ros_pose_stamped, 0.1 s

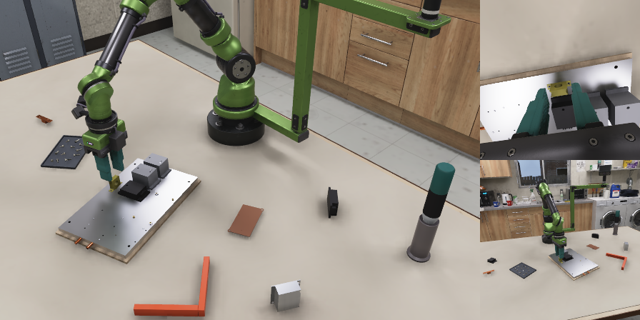R 409 10 67, 0 -1 -100, -93 -36 0, 34. Camera 781 890 757, -54 -60 -59, -74 67 0
pose: {position: {x: 0.4091, y: 0.0103, z: 0.0669}, orientation: {x: 0.825, y: -0.565, z: 0.002, w: 0.002}}
gripper: {position: 0.0342}

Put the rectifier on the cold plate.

pose: {position: {x: 0.3999, y: -0.0150, z: 0.0989}, orientation: {x: 0.802, y: -0.597, z: 0.002, w: 0.007}}
gripper: {position: 0.0392}
